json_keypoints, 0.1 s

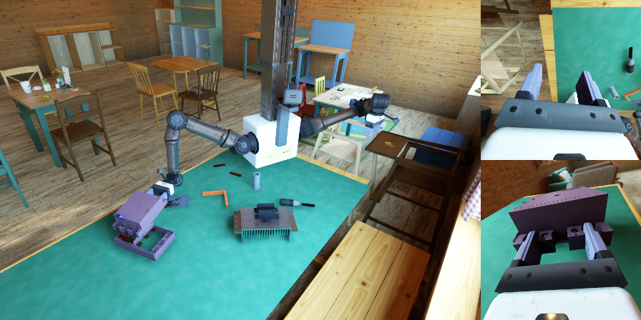R 99 -751 110, 62 -78 1, -78 -62 -1, 71. L 401 370 351, 0 0 -100, 17 -98 0, 60. Base. Camera 1286 -904 1024, -75 40 -53, 47 88 0
{"right": {"points": [24.6, -657.4, 108.0, 135.1, -722.8, 110.0, 63.7, -779.7, 109.1]}, "left": {"points": [401.7, 369.1, 471.0, 408.3, 330.1, 350.8, 394.3, 409.0, 351.1]}, "base": [0.0, 0.0, 0.000]}

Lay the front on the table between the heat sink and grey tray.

{"right": {"points": [24.8, -658.3, 110.9, 131.0, -727.5, 112.2, 67.0, -777.7, 111.7]}, "left": {"points": [401.6, 368.8, 470.8, 408.2, 329.8, 350.7, 394.2, 408.7, 351.0]}, "base": [0.1, 0.0, 0.000]}
